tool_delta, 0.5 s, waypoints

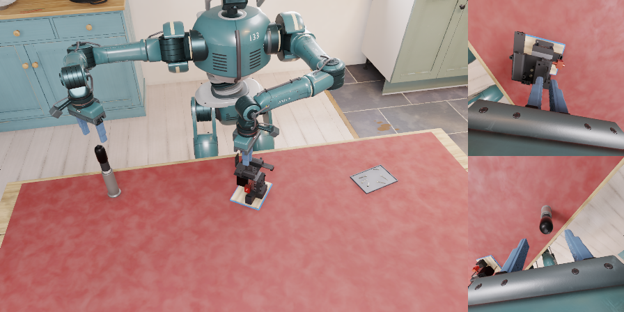R -454 750 925, 1 100 0, -86 1 51, 68. L 33 854 911, 0 100 0, -42 0 -91, 13. Base. Camera 1029, -1 68 74, 100 1 0

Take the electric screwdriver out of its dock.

R500499517500501500499
